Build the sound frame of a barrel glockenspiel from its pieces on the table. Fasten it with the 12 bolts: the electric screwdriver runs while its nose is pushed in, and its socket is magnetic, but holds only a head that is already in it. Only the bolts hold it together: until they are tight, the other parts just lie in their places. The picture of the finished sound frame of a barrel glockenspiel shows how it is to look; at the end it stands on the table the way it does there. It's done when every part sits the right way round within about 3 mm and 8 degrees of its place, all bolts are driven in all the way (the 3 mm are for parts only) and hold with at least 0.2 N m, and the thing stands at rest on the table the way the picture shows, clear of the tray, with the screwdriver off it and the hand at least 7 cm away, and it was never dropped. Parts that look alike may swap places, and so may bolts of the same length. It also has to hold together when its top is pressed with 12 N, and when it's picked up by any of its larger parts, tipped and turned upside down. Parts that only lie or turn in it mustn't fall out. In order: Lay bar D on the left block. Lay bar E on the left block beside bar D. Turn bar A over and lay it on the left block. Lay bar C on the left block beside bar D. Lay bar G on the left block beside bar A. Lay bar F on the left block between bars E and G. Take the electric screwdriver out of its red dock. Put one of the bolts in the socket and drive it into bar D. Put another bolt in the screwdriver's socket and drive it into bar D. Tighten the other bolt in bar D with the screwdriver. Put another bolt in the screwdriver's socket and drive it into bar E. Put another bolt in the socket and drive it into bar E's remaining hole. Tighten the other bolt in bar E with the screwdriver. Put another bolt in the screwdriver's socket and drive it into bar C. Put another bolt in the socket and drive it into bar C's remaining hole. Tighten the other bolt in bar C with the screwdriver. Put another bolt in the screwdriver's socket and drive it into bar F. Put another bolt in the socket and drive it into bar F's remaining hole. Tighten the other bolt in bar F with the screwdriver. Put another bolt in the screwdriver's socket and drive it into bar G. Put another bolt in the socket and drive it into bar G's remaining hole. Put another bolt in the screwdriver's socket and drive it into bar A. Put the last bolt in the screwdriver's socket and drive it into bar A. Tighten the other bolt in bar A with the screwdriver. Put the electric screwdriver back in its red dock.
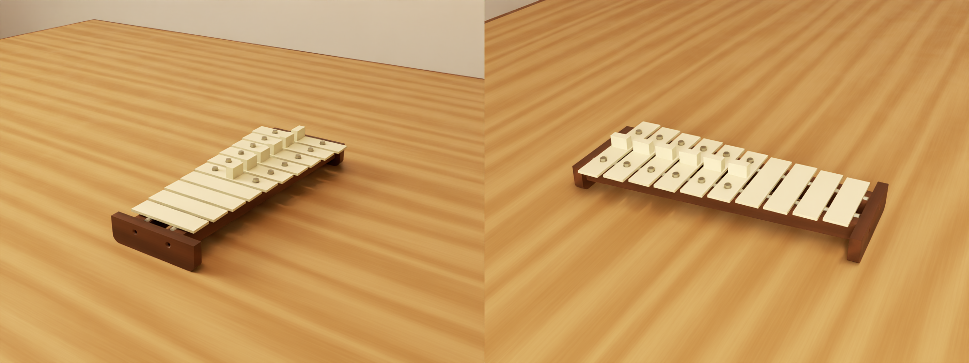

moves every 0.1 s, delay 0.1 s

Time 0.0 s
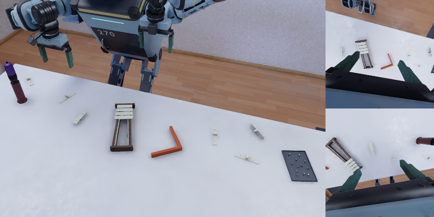C542 R397673508499600500406499533110e348646560 L496661517500600500595500467110e563613556

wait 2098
L501500500
L503500498
L507500496499501500500
L513500494498501501500e508505506
L518500492498502501500e511506510
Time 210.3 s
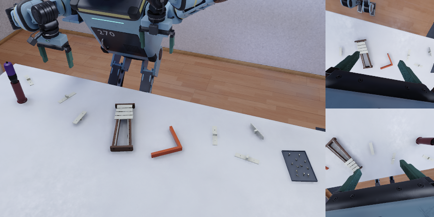C542 R397673508499600500406499533110e348646560 L498661516500600499594500467110e565614557

L522501490498503501500e512510510
L526502488498503501500e514514510
L529504488497504501500e517517511
L532507488497505501500e518519511
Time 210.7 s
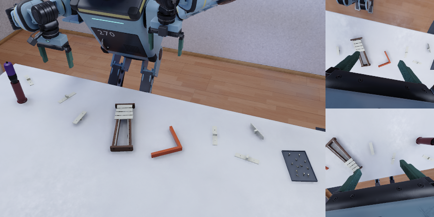C542 R397673508499600500406499533110e348646560 L509662511497600496593501463110e571620561

L533510488498506501500e517522510
L533513488499507501500e516525508
L531517489499509501500e515528506
L529520489499511501500e514530504
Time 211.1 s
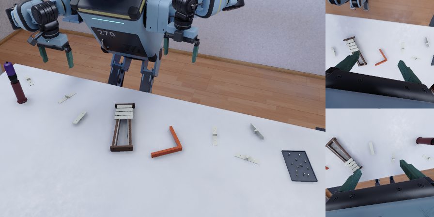C542 R397673508499600500406499533110e348646560 L523667506494600494588502453110e578632565

L526523490499512501500e511532501
L521526489500514500500
L515528489500515500500e505531494
L510528490501516499500e502531491
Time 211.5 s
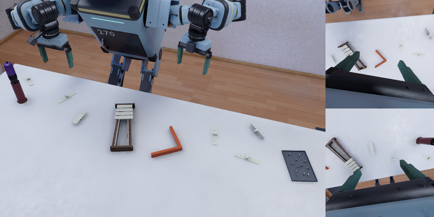C542 R397673508499600500406499533110e348646560 L534677501491599495577503436110e582646564

L506527489501517499500e499529487
L501526489501518498500
L497522488500518498500
L494522489500518497500e493521484
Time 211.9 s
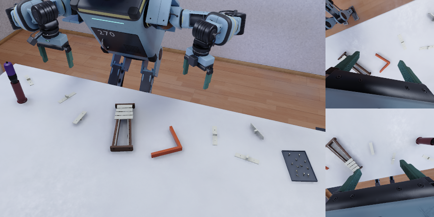C542 R397673508499600500406499533110e348646560 L536689496492600498557503418110e581658558

L492518489500517497500e492517484
Re500501500 L492515490500516497500e492513484
L491514491500514497500e492510485
L491509491500513497500
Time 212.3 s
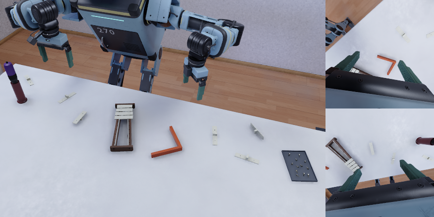C542 R397673508499600500406499533110e348647560 L532697492495600500535502406110e578664551

L493505492499511497500e493505489
L495506495500508498500
L496503497500505499500
L498502498500503499500
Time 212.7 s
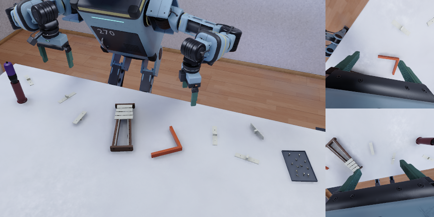C542 R397673508499600500406499533110e348646560 L529700489499600501520501402110e575666547

hold
hold
hold
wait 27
R499500500500500500460
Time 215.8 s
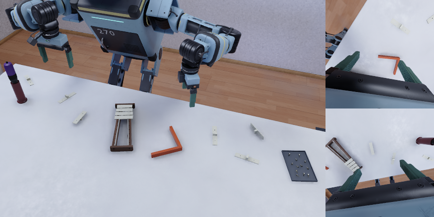C542 R397673508499600500406499533110e348646560 L529700488500600500519500402110e575667547

R497502503500501500460
R493506507500502500460e489498507
R487511512500503500460e480494513 Le500500500
R482514517500504500460e473491520
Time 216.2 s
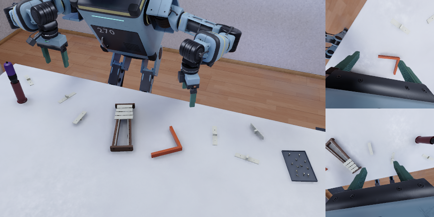C542 R394675511499600500407499535061e342645563 L529700488500600500519500402110e575666547

R476520523501506500460e468493525
R472518527500507500500
R469523529500508499500
R469526529500508499500e467513531
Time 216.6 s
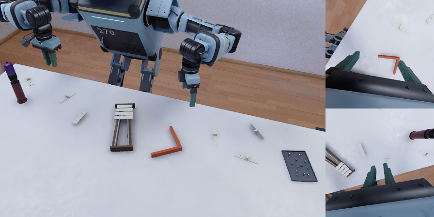C542 R382685522499600500411500545021e328646574 L529700488500600500519500402110e575666547

R470523528500507500500
R470523529501507500500
R470524529501508500500
R469524529500508500500
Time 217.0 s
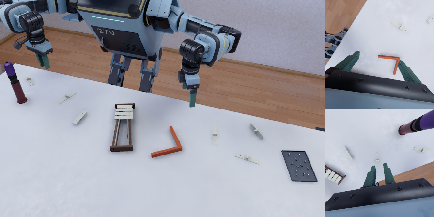C542 R368695535500600500417500555021e315652589 L529700488500600500519501402110e575666547

R469524529500507500500
R470524529501507500500
R470524528501507500500
R470524528500507500500
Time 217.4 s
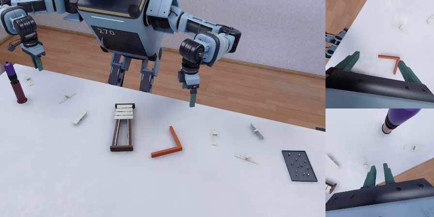C542 R354706547500600500423500564021e306658607 L529700488500600500519501402110e575666547

R470524529500508500500
R470524528500508501500
R469524528500507501500
R470523529500507500500
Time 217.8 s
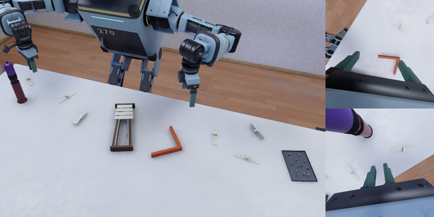C542 R340717560499600500431500573021e302662627 L529700488500600500519501402110e575666547

R470523530500508500500
R471523529500508500500
R474522524500506500500
R480521519500505500500
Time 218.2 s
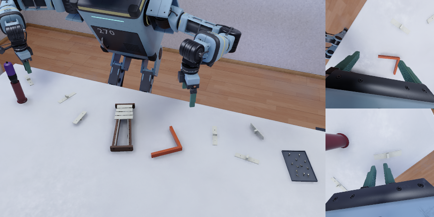C542 R328727572500600500440500580021e303662644 L529700488500600500519500402110e575666547

R487521512
R494520506
R498516502500501500500
R500511500
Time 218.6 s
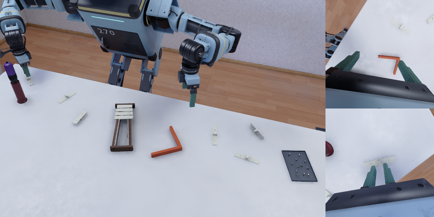C542 R324736575500600500442500582021e303663647 L529700488500600500519500402110e575666547

R500505500
hold
R500500500
hold
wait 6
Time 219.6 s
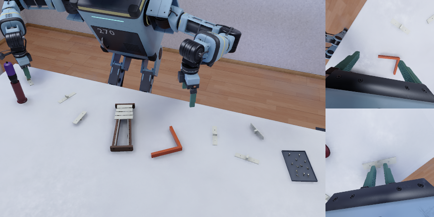C542 R324737575500600500442500582021e303663647 L529700488500600500519500402110e575666547

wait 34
R500502500
R499506499
R499509498
R499510498
R499508499
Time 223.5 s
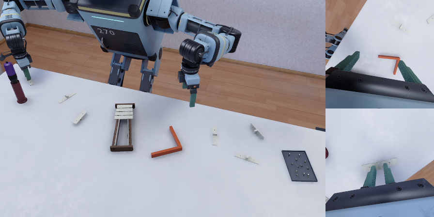C542 R324740575500600500442500582021e303664646 L529700488500600500519500402110e575666547

R500504500
hold
hold
R500500500500500500478
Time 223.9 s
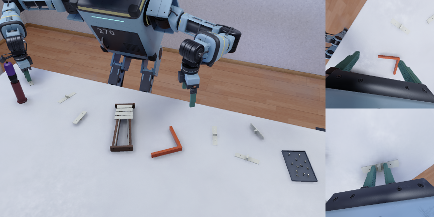C542 R324741575500600500442500582021e303664646 L529700488500600500519500402110e575666547

hold
hold
hold
hold
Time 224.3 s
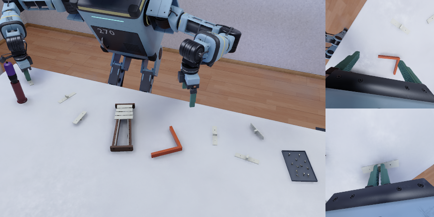C542 R324741575500600500442500582007e303664646 L529700488500600500519500402110e575666547

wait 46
R500498500
R500493500
R500486500
R501477500
R506471498501498500500
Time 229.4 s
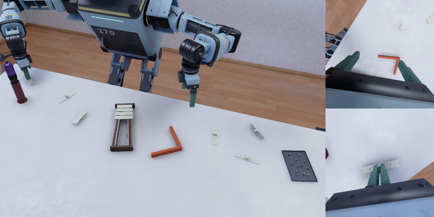C542 R324737575500600500442500582007e303663647 L529700488500600500519500402110e575666547

R515470495501495500500
R524474490500493500500
R533482485500490500500
R537489479500488500500e496501461
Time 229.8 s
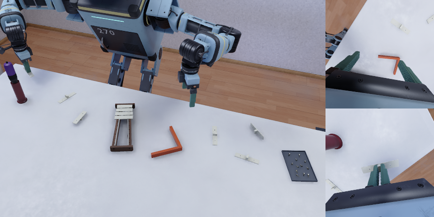C542 R332725572500600500436500577007e302663640 L529700488500600500519500402110e575666547

R536494472500488500500 Le500502500
R535493466500487500500e502501447
R530497462500487500500
R526502460500487500500
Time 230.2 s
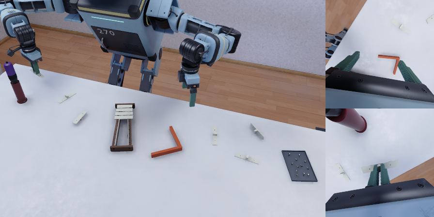C542 R348722559499600501422499563007e304664618 L529700488500600500519500402110e575667547

R524499457499488500500
R525499456499488500500
R525500456500487500500e519499452
R525500457500487500500
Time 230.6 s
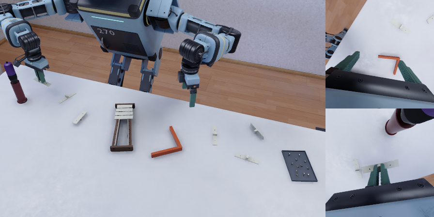C542 R359722540499600501412499547007e311665596 L529700488500600500519500402110e575667547

R525499456499487500500
R524500457499488500500
R524500457499488500500
R524500458499488500500
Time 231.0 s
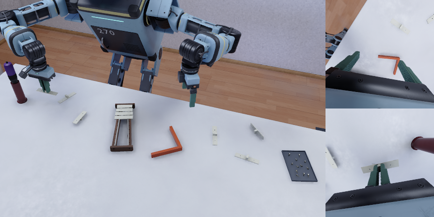C542 R370722521499600501404499529007e323666578 L529700488500600500519500402110e575667547

R525499457499487500500
R525499457499487500500
R524500460499488501500
R521500464500490501500
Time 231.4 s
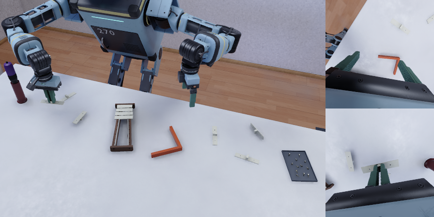C542 R381722502499600500400499509007e340665563 L529700488500600500519500402110e575667547

R517500470500492500500
R512500477499493500500
R508500485499495500500
R504500491
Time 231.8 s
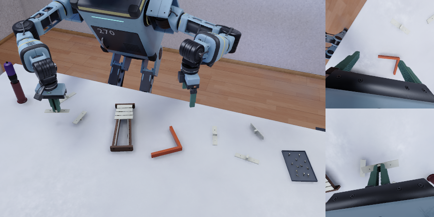C542 R389722490499600500400499497007e352665557 L529700488500600500519500402110e575667547

R502500496499499500500
R500500499
hold
hold
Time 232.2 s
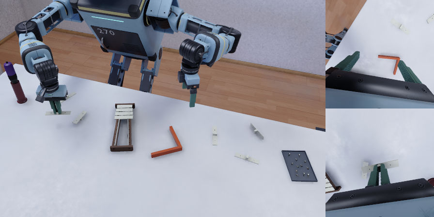C542 R390722489499600499400499496007e353665556 L529700488500600500519500402110e575667547

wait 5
B500501500
B500504500
B500508500
B500513500
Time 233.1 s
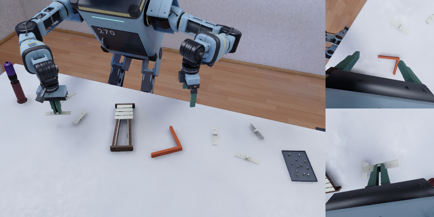C542 R391722488499600499400499496007e354665556 L531700488500600500519500402110e576667546

B500517500
B500520500
B500523500
B500526500
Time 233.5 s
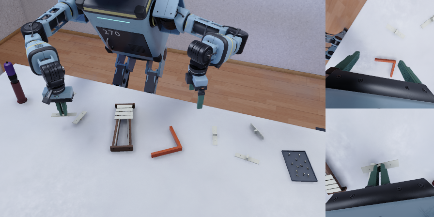C542 R399722485499600500400499496007e362665553 L539700485500600500519500402110e585667543

B500529500
B500532500
B500534500
B500535500
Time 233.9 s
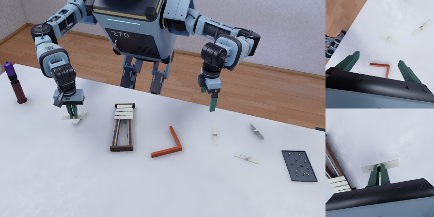C542 R412722481499600500400499496007e376665548 L552700480500600500519500402110e598667539

B500537499
B500537499
B500537500
B500537500
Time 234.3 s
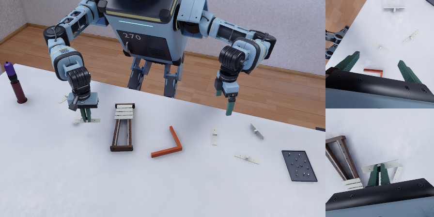C542 R428722476499600500400499496007e391665543 L568700475500600500519500402110e613667533

B500537500
B500536500
B500534500
B500532500
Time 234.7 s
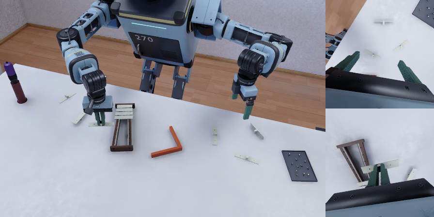C542 R443722470499600500400499496007e406665538 L583700470500600500519501402110e628667528

B500530500
B500527500
B500524500
B500521500
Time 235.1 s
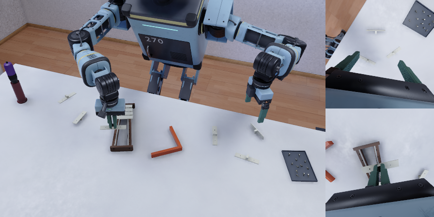C542 R455722466499600500400499496007e418665534 L594700466500600500519501402110e640667524

B500517500
B500513500
B500509500
B500505500
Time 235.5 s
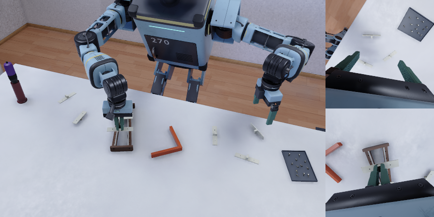C542 R460722464499600500400499496007e423665532 L600700464500600500519501402110e645667522

hold
hold
hold
hold
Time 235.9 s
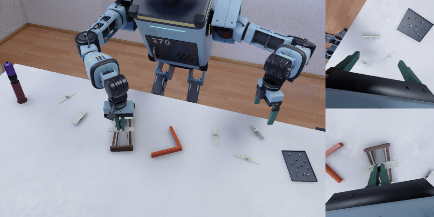C542 R460722464499600500400499496007e424665532 L600700464500600500519500402110e646667522

hold
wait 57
R500501500
R500505500
R500511500
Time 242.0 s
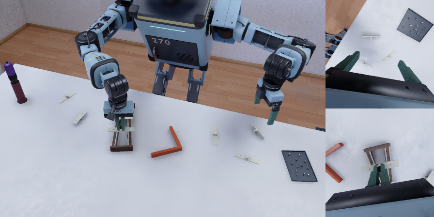C542 R461723464499600499400499496007e424666532 L600700463500600500519500402110e646667522

R500517500
R500521500
R500518499
R500512500
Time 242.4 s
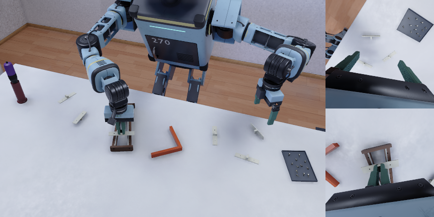C542 R460730464499600500400499496007e425670532 L600700463500600500519500402110e646667522

R500506500
hold
hold
hold
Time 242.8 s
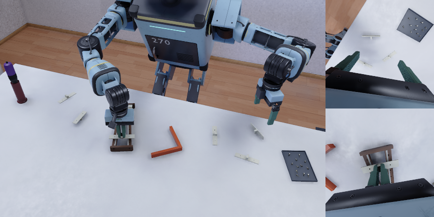C542 R460733464499600500400499496007e425670532 L600700463500600500519500402110e646667522

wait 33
R500500500500500499500
R500502500
R500504500
R500504500
R500503500
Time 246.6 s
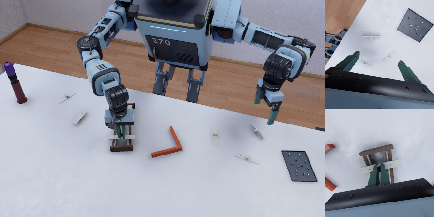C542 R461734464500600500400500496007e425671532 L600700463500600500519500402110e646667522

R500502500501500499500
hold
R500500500500500500500
hold
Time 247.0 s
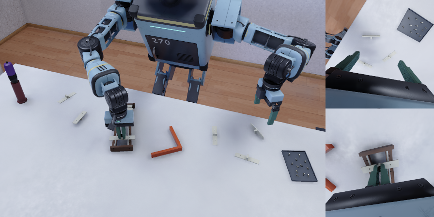C542 R460735464501600500400501496007e425672532 L600700463500600500519500402110e646667522

hold
hold
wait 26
R500500500500500500514
R500500500500500500513
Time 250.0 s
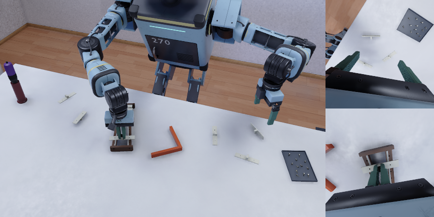C542 R460735464500600500400500496007e425672532 L600700463500600500519500402110e646667522

hold
hold
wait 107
R500497500
R500492500
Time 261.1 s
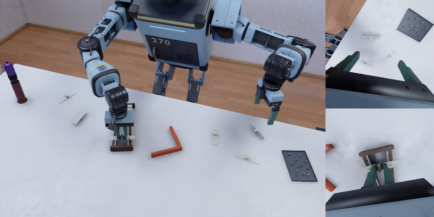C542 R461734464500600500400500496020e425671532 L600700463500600500519500402110e646667522

R499486501
R497479503500502500500
R491478509500508500505
R481485519500517500500
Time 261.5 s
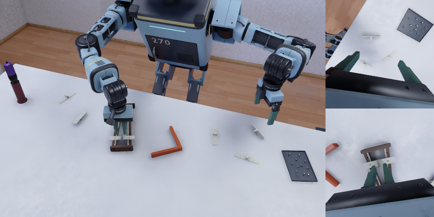C542 R459726466500600500400500501025e421667533 L600700463500600500519501402110e646667522

R471494528500524500497
R466500533501528500500
R465503535501530500500
R466503534501530500500
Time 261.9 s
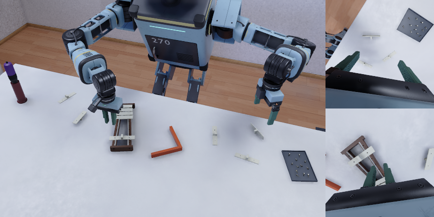C542 R445725479500600500409500541022e404667544 L600700464500600500519501402110e646667522

R466504535501531500500
R465504535501531500500
R465503535500530500500
R465502534500530500500
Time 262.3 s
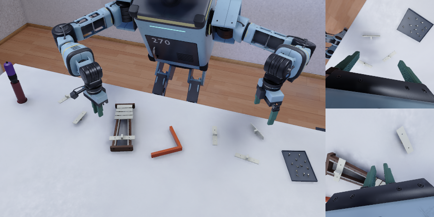C542 R429726494499600500437500578022e389669560 L600700463500600500519501402110e646667522

R465503534501530500500
R465503535501530500500
R465503535501530500500
R465503535500530500500e484495542
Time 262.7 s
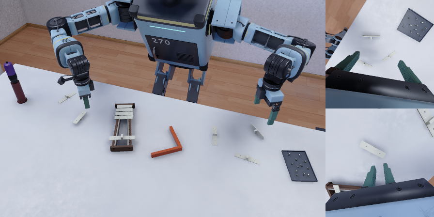C542 R413728510499600500479499598022e379669579 L600700463500600500519501402110e646667522

R466503534500530500500
R465502535500530500500
R465502536501530500500
R465503535501530500500
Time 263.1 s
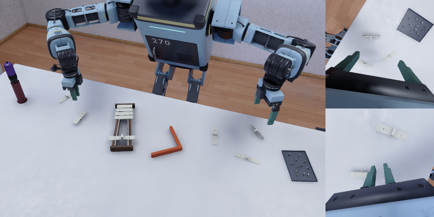C542 R397729525500600501525500597022e374667598 L600700463500600500519500402110e646667522

R467504532500529500500
R472505529500525500500
R479508522500518500500
R488514512500510500500
